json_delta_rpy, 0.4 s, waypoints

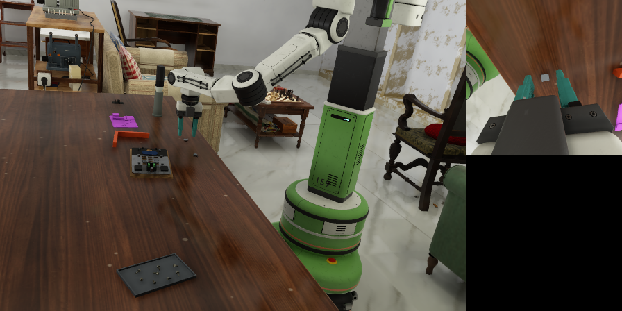R 516 -421 40, 0 0 -100, 72 -69 0, 44. Base. Camera 1862 640 629, -79 -49 -36, -56 82 13

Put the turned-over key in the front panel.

{"arm": {"position": {"x": -6.7, "y": -6.6, "z": -16.7}, "rotation": {"roll": 0.0, "pitch": 0.3, "yaw": -0.9}, "grip": 0.28}, "base": {"forward": 0.0, "left": 0.1, "turn_left": 0.0}}
